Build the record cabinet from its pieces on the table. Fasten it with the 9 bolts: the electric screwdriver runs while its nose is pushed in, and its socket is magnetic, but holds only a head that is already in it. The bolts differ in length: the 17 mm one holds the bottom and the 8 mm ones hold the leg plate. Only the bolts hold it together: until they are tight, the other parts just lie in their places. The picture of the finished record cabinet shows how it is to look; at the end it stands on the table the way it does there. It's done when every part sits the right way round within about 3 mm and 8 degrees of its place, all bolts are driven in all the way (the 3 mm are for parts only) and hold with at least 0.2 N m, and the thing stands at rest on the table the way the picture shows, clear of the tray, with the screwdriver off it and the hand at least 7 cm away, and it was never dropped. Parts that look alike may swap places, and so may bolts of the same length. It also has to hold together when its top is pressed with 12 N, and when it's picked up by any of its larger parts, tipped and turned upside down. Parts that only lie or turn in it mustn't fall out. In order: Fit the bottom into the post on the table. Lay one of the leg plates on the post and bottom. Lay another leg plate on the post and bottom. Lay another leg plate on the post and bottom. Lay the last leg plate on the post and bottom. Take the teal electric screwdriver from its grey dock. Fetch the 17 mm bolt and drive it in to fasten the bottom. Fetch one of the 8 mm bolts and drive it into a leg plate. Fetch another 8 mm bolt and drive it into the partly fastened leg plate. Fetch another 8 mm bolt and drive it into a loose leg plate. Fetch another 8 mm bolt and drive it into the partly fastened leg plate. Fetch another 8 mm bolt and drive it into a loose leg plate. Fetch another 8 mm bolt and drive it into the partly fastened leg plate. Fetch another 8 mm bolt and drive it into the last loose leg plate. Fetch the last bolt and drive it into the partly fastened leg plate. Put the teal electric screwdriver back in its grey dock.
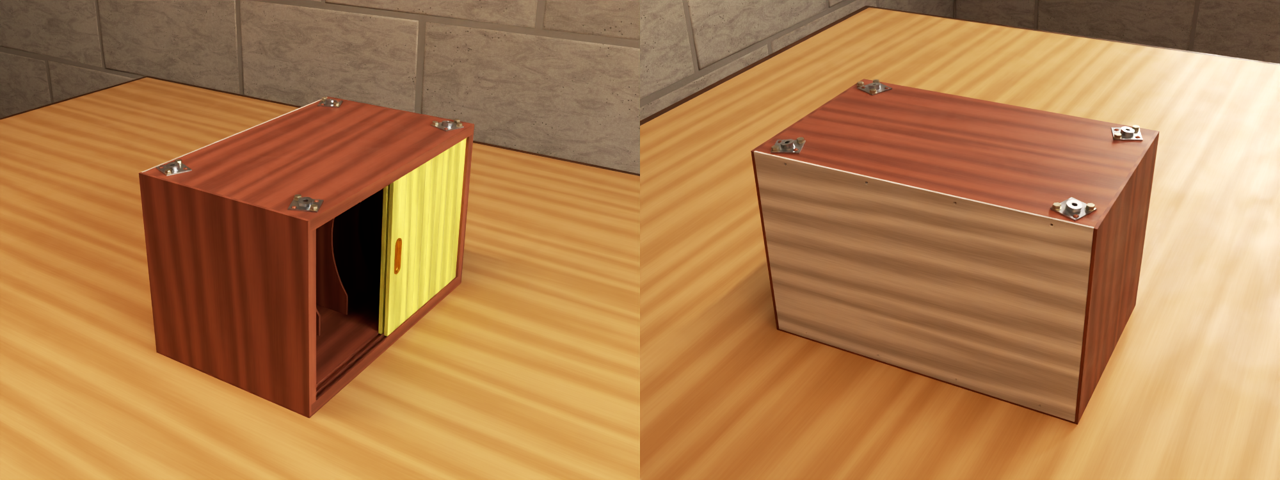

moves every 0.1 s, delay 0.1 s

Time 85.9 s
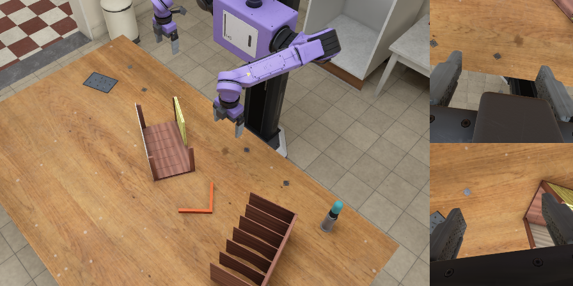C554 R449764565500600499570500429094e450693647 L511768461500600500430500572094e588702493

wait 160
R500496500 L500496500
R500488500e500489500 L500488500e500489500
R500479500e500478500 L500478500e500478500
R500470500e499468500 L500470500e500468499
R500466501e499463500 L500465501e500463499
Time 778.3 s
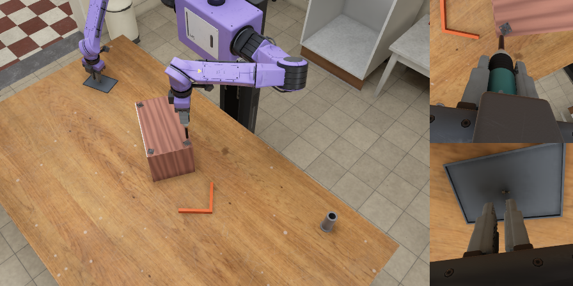C554 R354831587489599508593513465008e389723640 L473755461500600500501500600031e557701459

R508502500493435488500e507515519
R509504500491436490500
R509505500490440491500
R507505500490450494500
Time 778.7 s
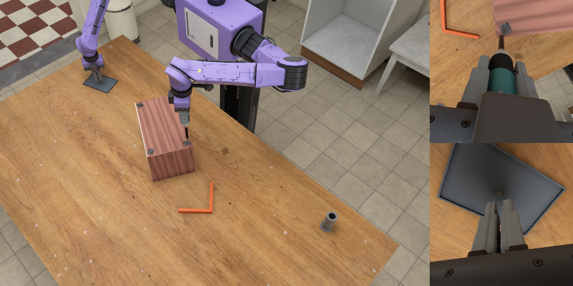C554 R357832586503600496591499542008e391728646 L473755461500600500501500600031e557701459

R505504500492463496500
R503503500495477498500
hold
hold
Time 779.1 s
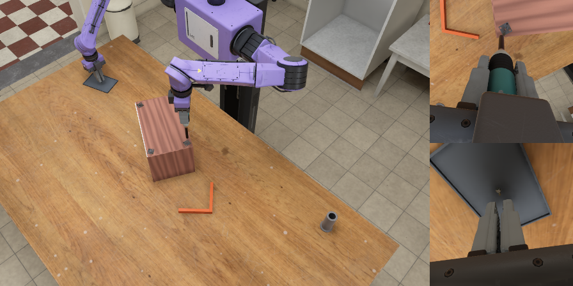C554 R358833586510599491566500575008e391729647 L473755461500600500501500600031e557701459

hold
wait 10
R500502500
R500505500
R500508500
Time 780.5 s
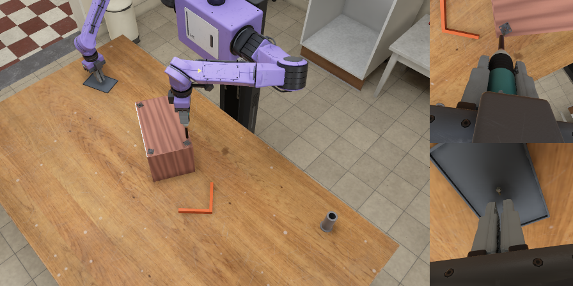C554 R358834586511599491565500576008e391729647 L473755461500600500501500600031e557701459

R500512500500501500500
R500513501
R500512501
R500508500
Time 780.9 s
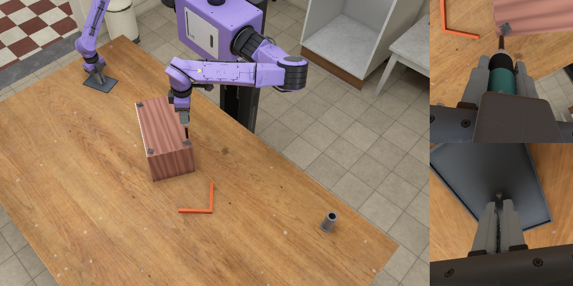C554 R358837586511599491565500576008e390730644 L473755461500600500501500600031e557701459

R500505500
R500503500
hold
hold
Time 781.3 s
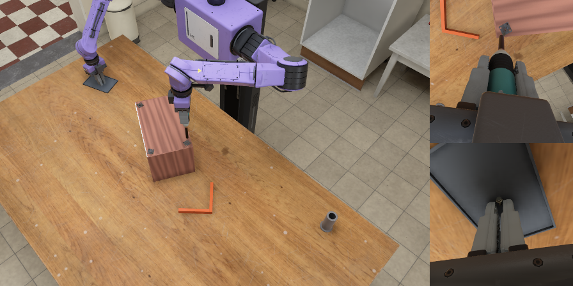C554 R358839586510599491566500575008e390730644 L473755461500600500501500600031e557701459

hold
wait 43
R501501500499500500493
hold
hold
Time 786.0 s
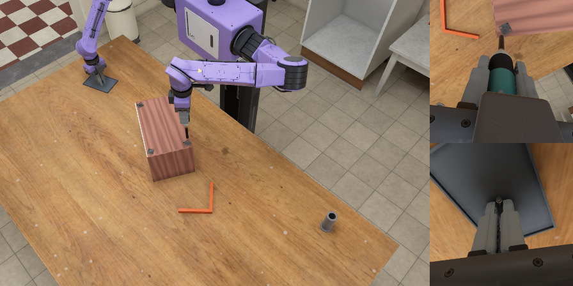C554 R358839586510599491566500575002e390730644 L473755461500600500501500600031e557701459

hold
hold
R500499501 L498496502500496500500
R501496500500501499500 L494492505500492500500
